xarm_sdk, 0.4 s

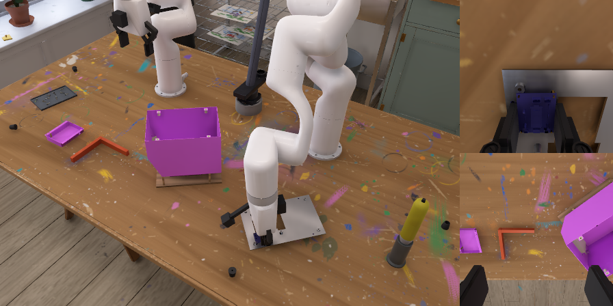R 344 -186 352, 0 0 -100, 0 100 0, 89. L 498 351 32, -7 7 -99, -72 -69 0, 34. Camera 1132 648 928, -63 -41 -66, -55 84 1
right.set_servo_cartesian([344.3, -186.1, 351.7, -180.0, -0.3, 179.9])
right.set_gripper_position(850)
left.set_servo_cartesian([498.3, 350.7, 32.4, -179.9, 5.8, -46.0])
left.set_gripper_position(322)

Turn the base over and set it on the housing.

right.set_servo_cartesian([347.3, -182.8, 350.7, -182.6, -0.9, 169.8])
right.set_gripper_position(475)
left.set_servo_cartesian([497.4, 350.2, 37.9, -180.1, 5.7, -45.7])
left.set_gripper_position(232)
